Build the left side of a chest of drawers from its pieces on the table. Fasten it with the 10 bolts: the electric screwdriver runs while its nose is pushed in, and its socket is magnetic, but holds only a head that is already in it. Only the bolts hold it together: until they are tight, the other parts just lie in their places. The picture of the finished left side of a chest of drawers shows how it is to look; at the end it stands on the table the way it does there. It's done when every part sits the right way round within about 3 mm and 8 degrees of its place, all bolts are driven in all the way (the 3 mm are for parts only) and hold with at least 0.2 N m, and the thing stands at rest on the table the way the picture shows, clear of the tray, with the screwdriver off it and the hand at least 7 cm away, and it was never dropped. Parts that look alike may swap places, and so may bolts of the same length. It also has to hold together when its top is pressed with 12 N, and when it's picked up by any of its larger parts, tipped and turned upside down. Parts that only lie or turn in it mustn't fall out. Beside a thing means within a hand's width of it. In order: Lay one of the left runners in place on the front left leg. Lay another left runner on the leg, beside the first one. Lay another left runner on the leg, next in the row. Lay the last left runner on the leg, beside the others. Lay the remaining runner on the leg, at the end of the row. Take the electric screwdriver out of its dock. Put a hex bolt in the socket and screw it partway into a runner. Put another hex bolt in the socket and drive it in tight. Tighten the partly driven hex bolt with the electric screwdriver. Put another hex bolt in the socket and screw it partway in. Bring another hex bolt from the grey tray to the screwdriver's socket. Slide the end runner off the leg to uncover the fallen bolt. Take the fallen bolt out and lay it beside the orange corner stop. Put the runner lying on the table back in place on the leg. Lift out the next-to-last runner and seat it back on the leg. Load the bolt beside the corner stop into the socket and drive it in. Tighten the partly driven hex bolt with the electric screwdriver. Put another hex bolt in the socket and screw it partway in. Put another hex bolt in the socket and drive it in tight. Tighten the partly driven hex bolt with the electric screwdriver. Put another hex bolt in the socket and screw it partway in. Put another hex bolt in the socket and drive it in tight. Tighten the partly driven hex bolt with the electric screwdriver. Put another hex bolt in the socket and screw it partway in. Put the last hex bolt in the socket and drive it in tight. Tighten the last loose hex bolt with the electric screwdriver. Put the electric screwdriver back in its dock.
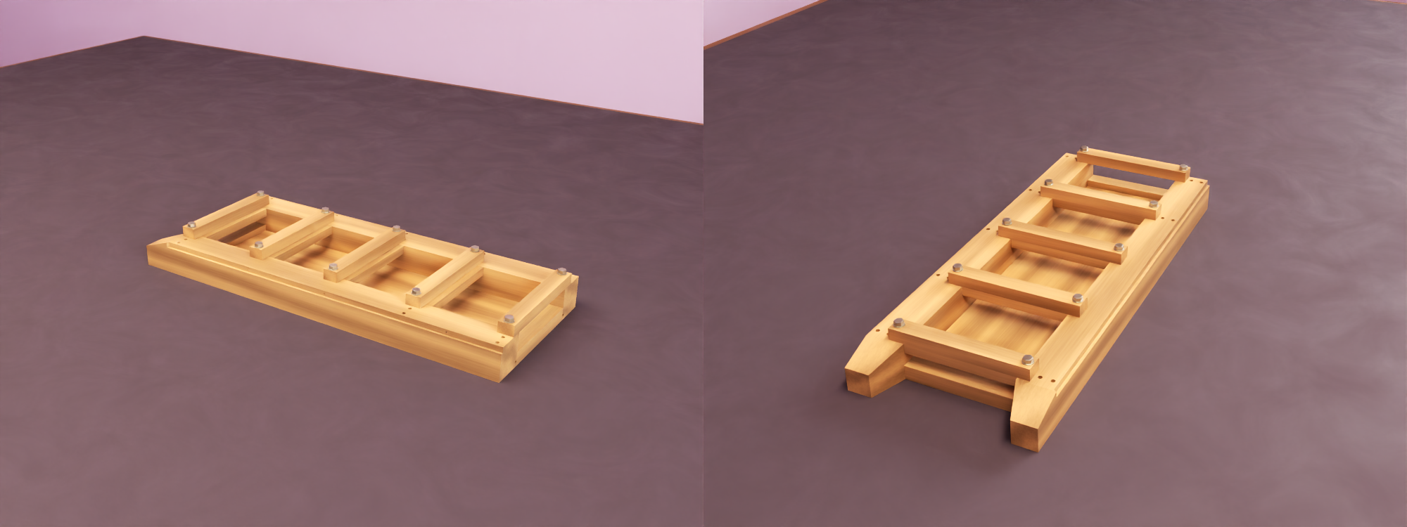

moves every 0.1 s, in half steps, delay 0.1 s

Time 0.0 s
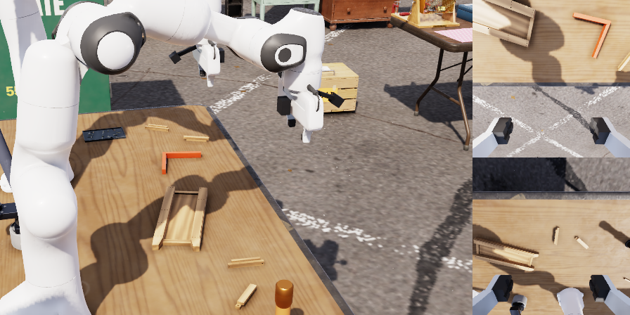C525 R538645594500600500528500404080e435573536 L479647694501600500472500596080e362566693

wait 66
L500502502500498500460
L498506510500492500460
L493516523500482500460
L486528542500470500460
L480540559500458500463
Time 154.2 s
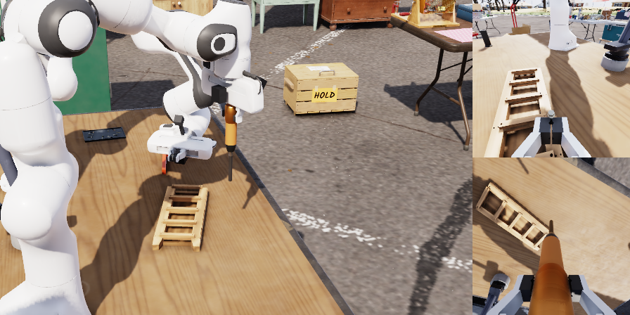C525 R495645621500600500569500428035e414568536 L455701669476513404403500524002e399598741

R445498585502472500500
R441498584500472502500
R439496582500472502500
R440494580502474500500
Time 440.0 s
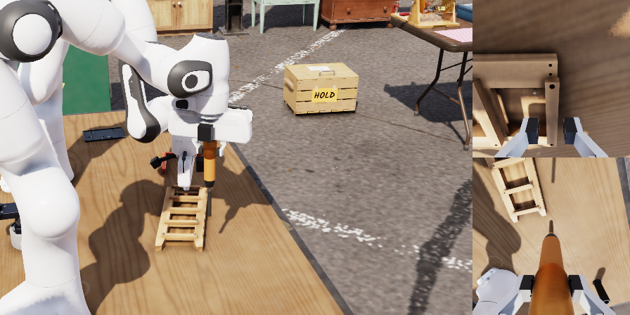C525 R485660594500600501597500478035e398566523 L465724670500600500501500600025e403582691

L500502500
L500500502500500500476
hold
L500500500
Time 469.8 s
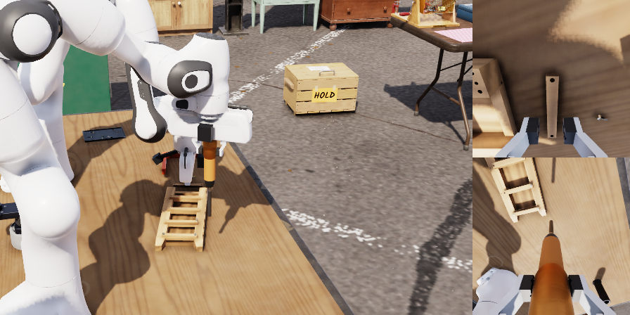C525 R485660594500600501597500478035e398566523 L465728684500600500500500600024e404583692

L500516500
L502512500
L500508500
L500504500
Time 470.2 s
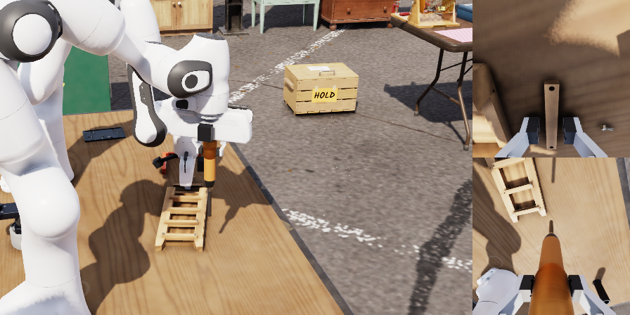C525 R485660594500600501597500478035e398566523 L465730684500600500500500600024e407585692

hold
L500500500500500500476
hold
hold
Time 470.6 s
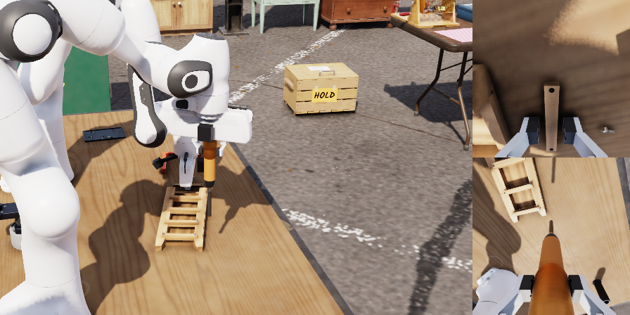C525 R485660594500600501597500477035e398566523 L465731684500600500500500600015e407585692

hold
hold
L500494500
L500486500
L502476500
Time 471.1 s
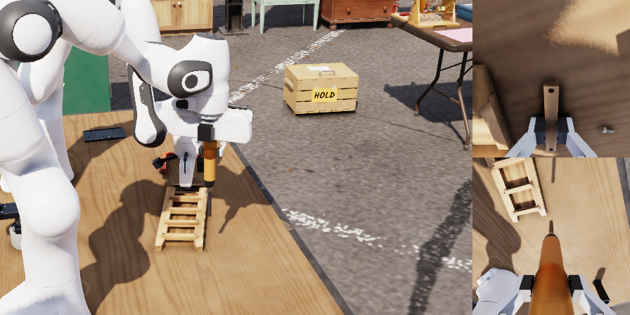C525 R485660594500600501597500478035e398566523 L465730684500600500500500600010e406584692

L500472500
L500478500
hold
L500500500
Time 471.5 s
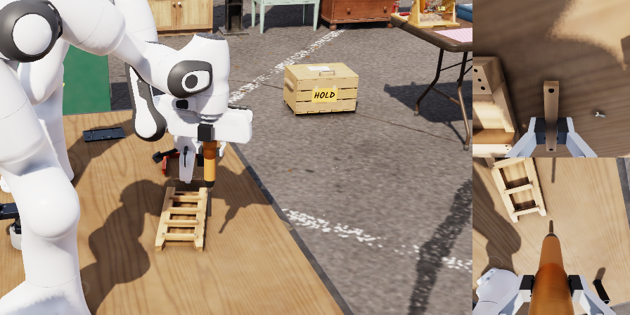C525 R486660594500600501597500477035e398566523 L465725684500600500500500600010e402581692

hold
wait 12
L500498500
L500492498
L499486494
